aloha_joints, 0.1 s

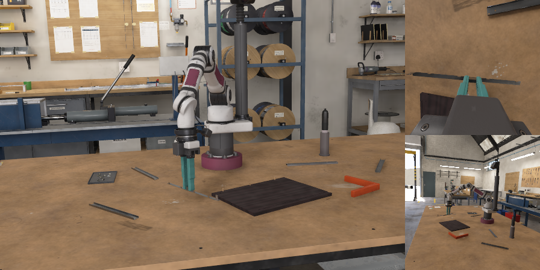R joints 24 52 73 -15 61 23, 470 -208 69, 5 0 -100, -90 -43 -5, 17. Camera 1698 -378 447, -97 17 -18, 18 98 -3
[0.426, 0.915, 1.273, -0.261, 1.058, 0.406, 0.21]

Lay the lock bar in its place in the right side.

[0.344, 0.872, 1.346, -0.223, 1.010, 0.260, 0.00]
